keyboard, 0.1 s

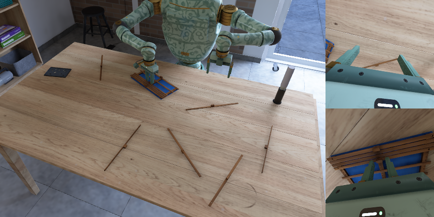R -73 910 1234, 0 100 0, -67 0 74, 32. L 322 816 1176, 0 100 0, 93 0 -36, 110. Base. Camera 948, 0 68 73, 100 -1 0

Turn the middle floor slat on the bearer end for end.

R> f4 s1
